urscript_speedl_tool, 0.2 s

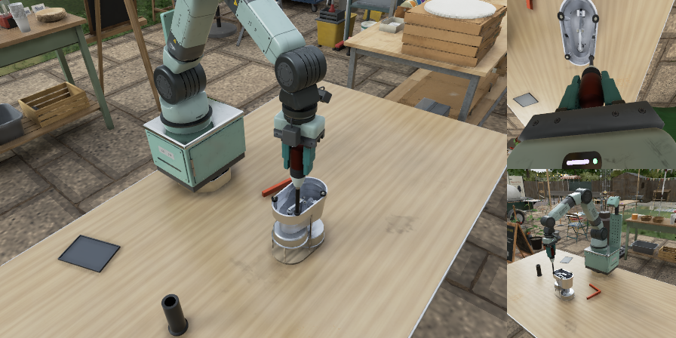R 72 513 663, 0 100 -1, 85 0 -52, 37. Camera 848, -3 62 79, 100 5 0

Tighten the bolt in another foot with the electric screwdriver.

speedl(in_tool([-0.002, 0.003, 0.004, 0.00, 0.00, 0.00]), a=5)
rq_move(182)
